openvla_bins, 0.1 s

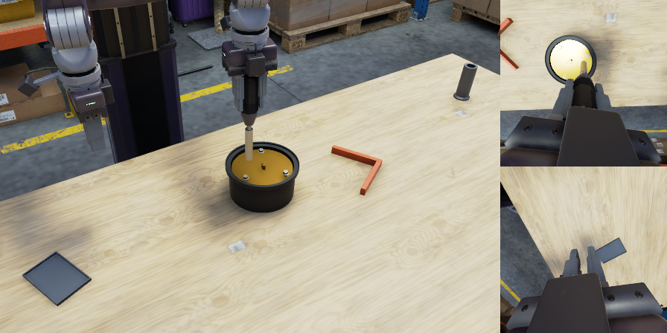R -292 -50 917, -1 78 63, 47 56 -69, 16. L -2 -130 962, -1 79 62, -95 18 -24, 34. Base. Camera 1517, 0 -79 -62

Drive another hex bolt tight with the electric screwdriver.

128 128 128 128 128 128 42 127 129 126 128 128 128 64 128 128 128
